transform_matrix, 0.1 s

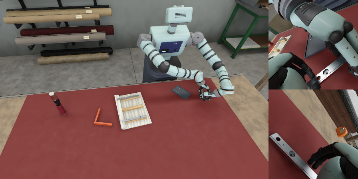R 479 233 27, 21 -5 -98, 38 92 4, 33, tips 12 17 104, 20 62 105, 5 63 105. L 543 207 35, -1 -3 -100, 41 91 -3, 5, tips 15 -27 90, 15 -52 91, 5 -38 53. Base. Camera 1188 -474 981, -66 10 -75, 14 99 1
right matrix: -0.900 0.380 0.213 0.479 0.378 0.924 -0.050 0.233 -0.215 0.036 -0.976 0.027; gripper: 0.033; thumb: 0.012 0.017 0.104; index: 0.020 0.062 0.105; middle: 0.005 0.063 0.105
left matrix: -0.914 0.406 -0.013 0.543 0.406 0.913 -0.031 0.207 -0.001 -0.034 -0.999 0.035; gripper: 0.005; thumb: 0.015 -0.027 0.090; index: 0.015 -0.052 0.091; middle: 0.005 -0.038 0.053
base: 0.000 0.000 0.000

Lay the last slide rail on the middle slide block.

right matrix: -0.900 0.380 0.213 0.479 0.378 0.924 -0.050 0.234 -0.215 0.036 -0.976 0.027; gripper: 0.034; thumb: 0.013 0.016 0.104; index: 0.020 0.063 0.106
left matrix: -0.914 0.406 -0.013 0.543 0.406 0.913 -0.030 0.207 -0.001 -0.032 -0.999 0.035; gripper: 0.000; thumb: 0.014 -0.035 0.086; index: 0.016 -0.045 0.088; middle: 0.005 -0.037 0.053
